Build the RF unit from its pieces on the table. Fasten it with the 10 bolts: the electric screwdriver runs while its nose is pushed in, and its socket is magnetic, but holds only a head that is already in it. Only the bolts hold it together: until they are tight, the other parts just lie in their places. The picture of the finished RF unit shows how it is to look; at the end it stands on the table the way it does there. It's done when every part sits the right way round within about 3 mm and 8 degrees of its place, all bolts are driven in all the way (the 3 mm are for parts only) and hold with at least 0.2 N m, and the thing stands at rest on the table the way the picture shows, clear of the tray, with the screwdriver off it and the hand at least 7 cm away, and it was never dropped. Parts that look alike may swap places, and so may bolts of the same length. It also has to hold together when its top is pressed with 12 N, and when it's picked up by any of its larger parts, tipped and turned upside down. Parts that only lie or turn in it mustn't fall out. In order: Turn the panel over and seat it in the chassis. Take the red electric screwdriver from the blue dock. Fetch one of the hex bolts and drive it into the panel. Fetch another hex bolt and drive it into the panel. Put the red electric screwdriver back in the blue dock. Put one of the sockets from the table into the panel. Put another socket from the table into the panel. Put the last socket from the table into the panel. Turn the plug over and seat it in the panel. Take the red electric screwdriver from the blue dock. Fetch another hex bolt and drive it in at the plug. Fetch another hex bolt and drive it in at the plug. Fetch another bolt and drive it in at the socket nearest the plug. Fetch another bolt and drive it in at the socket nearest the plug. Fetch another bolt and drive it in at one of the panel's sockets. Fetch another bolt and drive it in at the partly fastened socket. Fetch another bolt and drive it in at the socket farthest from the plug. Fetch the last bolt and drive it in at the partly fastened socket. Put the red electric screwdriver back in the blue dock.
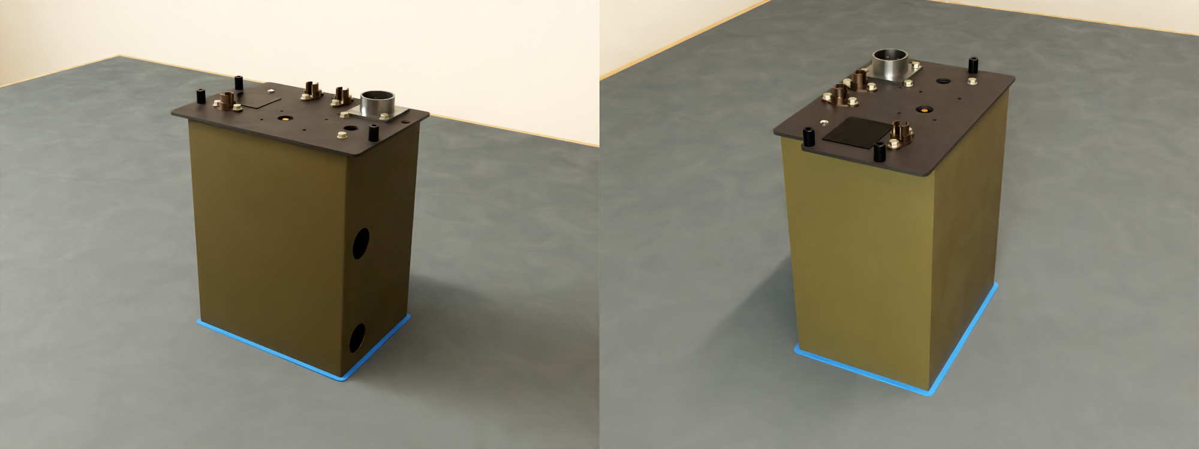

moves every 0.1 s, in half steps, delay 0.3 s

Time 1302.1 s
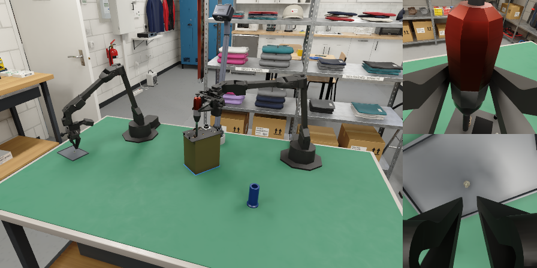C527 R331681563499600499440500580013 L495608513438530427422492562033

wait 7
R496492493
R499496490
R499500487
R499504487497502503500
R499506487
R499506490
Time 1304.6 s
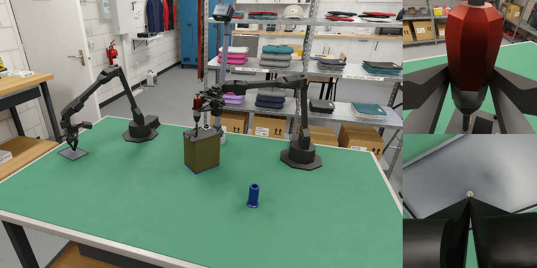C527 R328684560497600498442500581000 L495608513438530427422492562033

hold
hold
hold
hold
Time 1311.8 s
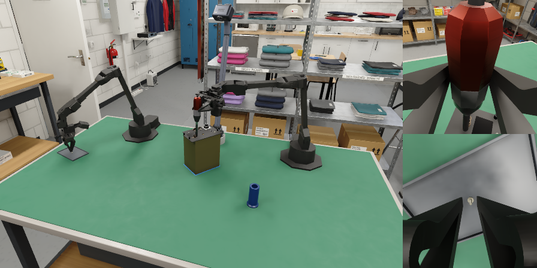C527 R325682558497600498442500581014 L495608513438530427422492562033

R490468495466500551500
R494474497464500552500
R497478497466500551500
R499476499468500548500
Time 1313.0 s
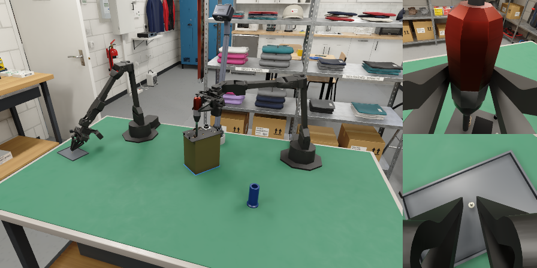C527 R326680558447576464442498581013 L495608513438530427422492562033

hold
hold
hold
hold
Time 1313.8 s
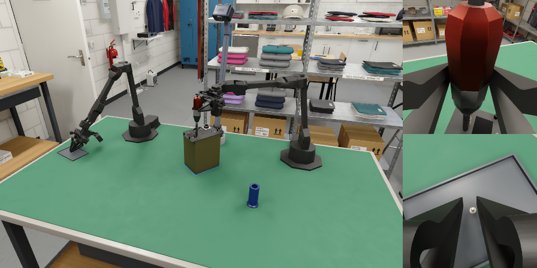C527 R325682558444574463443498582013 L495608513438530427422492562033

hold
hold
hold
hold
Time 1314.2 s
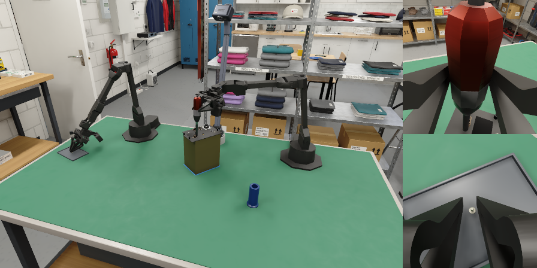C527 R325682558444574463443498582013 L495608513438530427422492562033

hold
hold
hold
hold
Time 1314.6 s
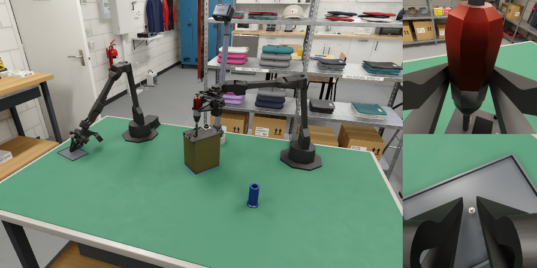C527 R325682558444574463443498582013 L495608513438530427422492562033

hold
hold
hold
hold
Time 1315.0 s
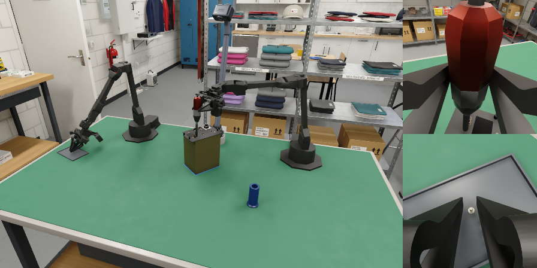C527 R325682558444574463443498582013 L495608513438530427422492562033

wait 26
R492488491498498504487
hold
hold
hold
hold
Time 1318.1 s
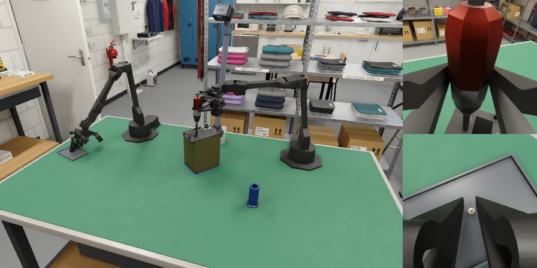C527 R325682558444574463443498582007 L495608513438530427422492562033

hold
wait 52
R493478493500500500500
R490468493503500494500
R490470493508500485500
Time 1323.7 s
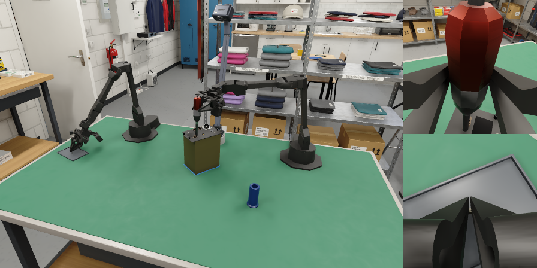C527 R324682558444574463443498582001 L495608513438530427422492562033

R486478494511500479500
R485482490515500475500
R491486481518496470500
R496488481523496463500
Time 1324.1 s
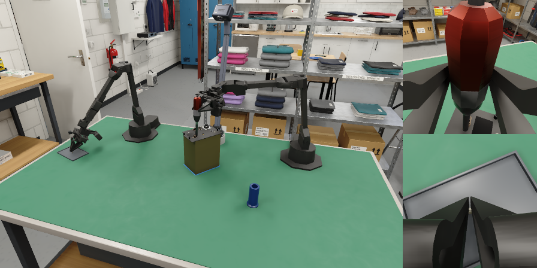C527 R325682558450580465442499581001 L495608513438530427422492562033

R496488484524496458500
R496486487527498456500
R495488488530498456500
R493490493531498454500
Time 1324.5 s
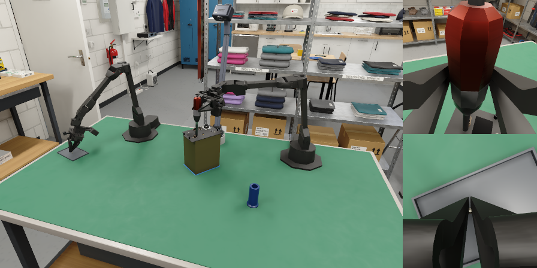C527 R325681556467591474441501581001 L495608513438530427422492562033

R492492497533498456500
R492492500533500456500
R490492501536500456500
R490494504537502457500
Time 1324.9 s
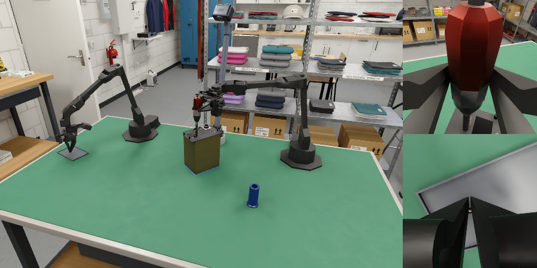C527 R325681555492599490440504580001 L495608513438530427422492562033

R488496505537502457500
R488496505535502462500
R488496505531502466500
R490496504522502477500
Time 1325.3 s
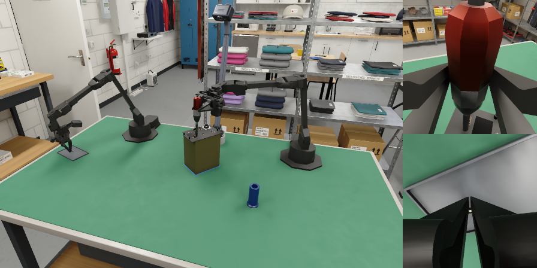C527 R325682556519598510441503581001 L495608513438530427422492562033

R492498500512502486500
R493502498
R494504500501500499500
R494502500
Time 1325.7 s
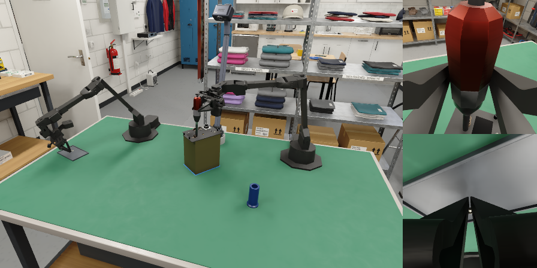C527 R325684557537589525442501581001 L495608513438530427422492562033

hold
hold
hold
hold
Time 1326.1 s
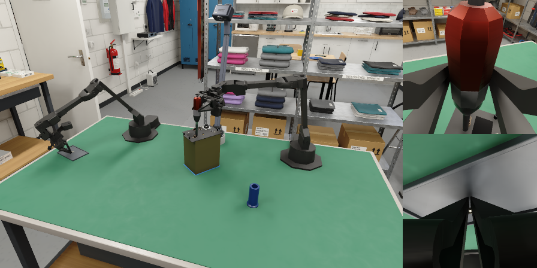C527 R325686558540588527442501581001 L495608513438530427422492562033

hold
hold
R492490497498500504515
R492490497498500504509
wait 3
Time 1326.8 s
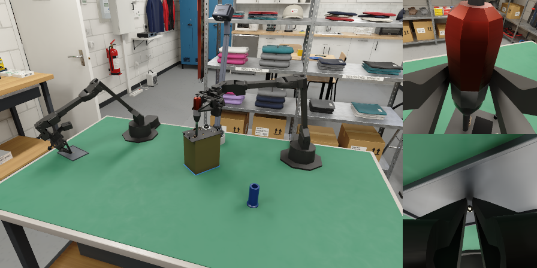C527 R325686558539588527442501581009 L495608513438530427422492562033

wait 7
R495488494497500506500
R493476493491500511500
R492462491486500521500
R492462488476500533500
R491462487469500546500
R493468487464502552500
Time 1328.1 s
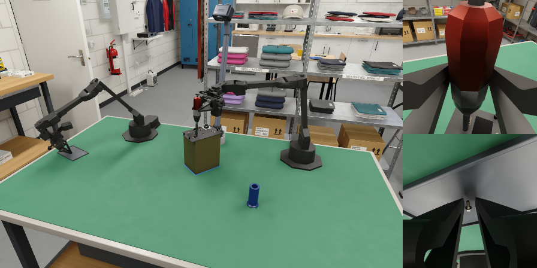C527 R325686558538588527442501581010 L495608513438530427422492562033

R495470488463502554500
R497470491464502552500
R499468493469500546500
R499470493477500535500
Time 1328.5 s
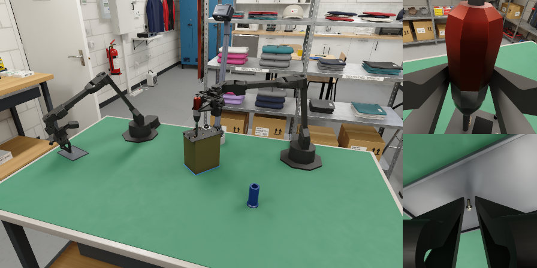C527 R325684557520597513442500581010 L495608513438530427422492562033

hold
hold
hold
hold
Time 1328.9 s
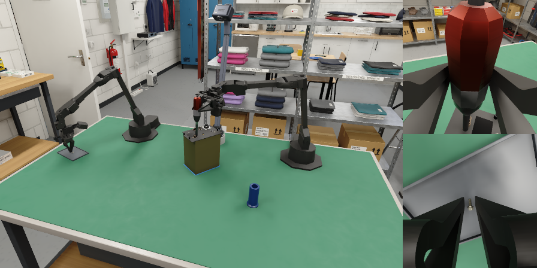C527 R325683557499600499442500582010 L495608513438530427422492562033

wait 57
R493478493
R490488493496506504500
R487500495496512504500
R489508497497514503500
R492514500499512501500
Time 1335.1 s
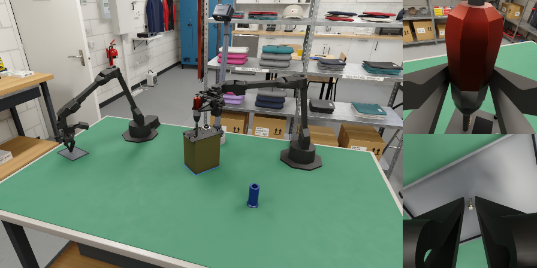C527 R325683557498600499442500582010 L495608513439530427422492562033

R493512501
R494510503
hold
R496500501
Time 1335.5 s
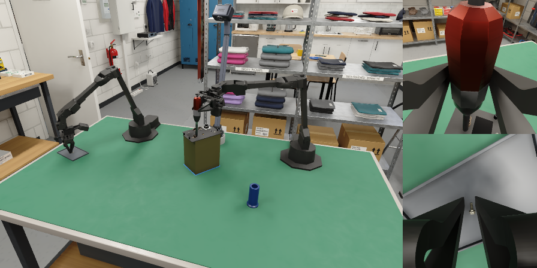C527 R325685557497600498447500585010 L495608513438530427422492562033

hold
hold
hold
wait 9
R492494500
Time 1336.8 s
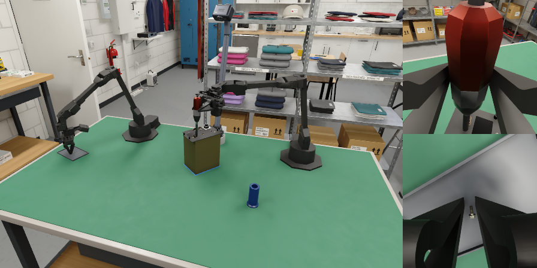C527 R325686557497600498447500585010 L495608513439530427422492562033

R490488498499502501489
R490486498
hold
hold
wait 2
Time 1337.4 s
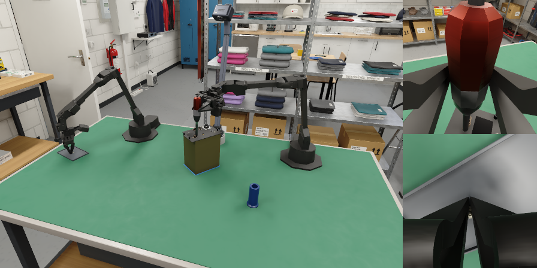C527 R325686557498600498448501585001 L495608513439530427422492562033

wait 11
R487488495498500504515
R487488495498500504507
hold
hold
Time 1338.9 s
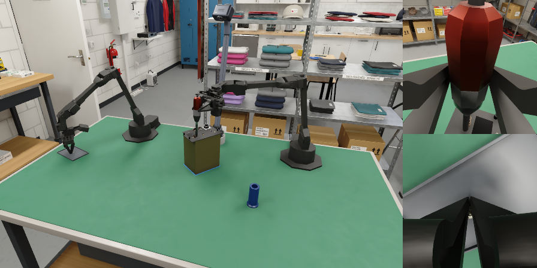C527 R325686557498600498448500585002 L495608513439530427422492562033

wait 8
R487484495
R488476492
R488472492
R490472493
R493476495
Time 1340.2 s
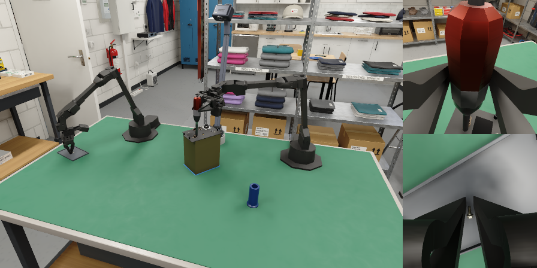C527 R325686557498600499448500585007 L495608513439530427422492562033

R495482494
R496488496
R497496494
R499498496
hold
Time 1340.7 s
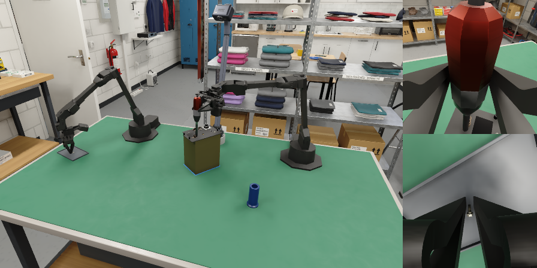C527 R325685557499600499448500585007 L495608513439530427422492562033

hold
hold
hold
hold
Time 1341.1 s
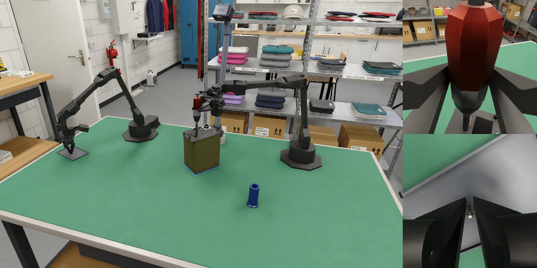C527 R325686557498600499448500585007 L495608513439530427422492562033

hold
hold
R495492494
R493488493497500503493
hold
R492488491
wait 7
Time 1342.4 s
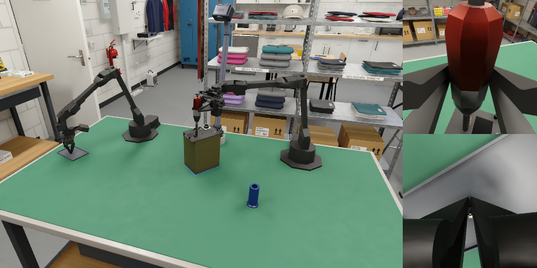C527 R325686557498600498448500585001 L495608513439530427422492562033

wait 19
R490474493
R488448490497500506500
R505428482494500503500
R537420469493502498500
R574424456492506488500
R601434444492506483500
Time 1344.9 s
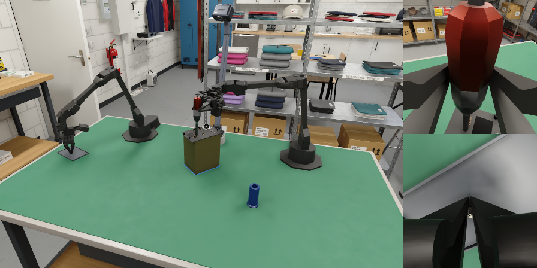C527 R325685557499600499448500585001 L495608513439530427422492562033

R621446445492506477500
R629454448492506474500
R633456453492506474500 L503462503498502510500
R633458455494506473500
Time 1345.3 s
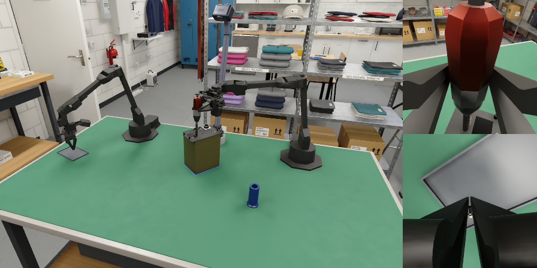C527 R334677553506600498450505587001 L495608513439530427422492562033

R635458457495506474500
R635456460495506474500
R636456461494506473500
R637454463494506473500
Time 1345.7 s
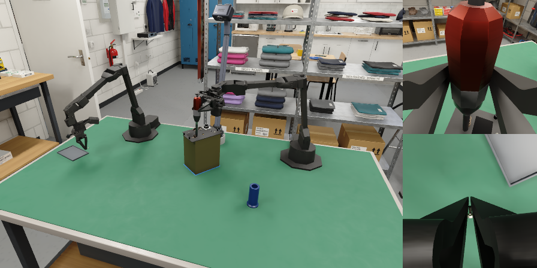C527 R354673546521598496455514588001 L495608513439530427422492562033

R636454464494506473500
R638454467494506473500
R638452470495506472500
R638452470495506472500
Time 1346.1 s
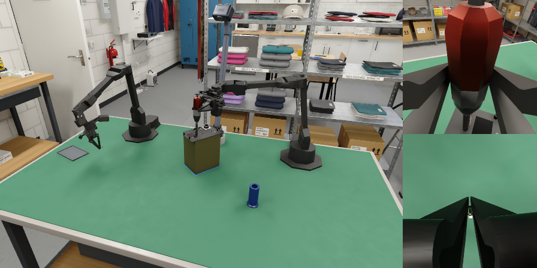C527 R375668540536593494461520590001 L495608513438530427422492562033

R638450473495508472500
R637450474494508470500
R637448477496508469500
R635446481497510467500
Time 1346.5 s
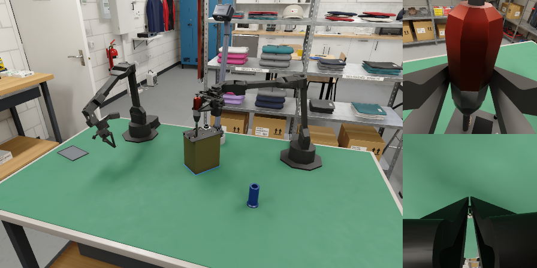C527 R396664535549587492468526591001 L495608513438530427422492562033

R635444484500510467500
R636440485500512467500
R636438488501512466500
R636436491504514463500
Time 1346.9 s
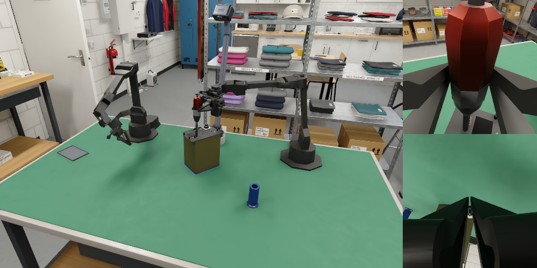C527 R417658532563577490477530593001 L495608513438530427422492562033

R635434495507514463500
R635432498510516461500
R634430501513518461500
R633428502516520458500
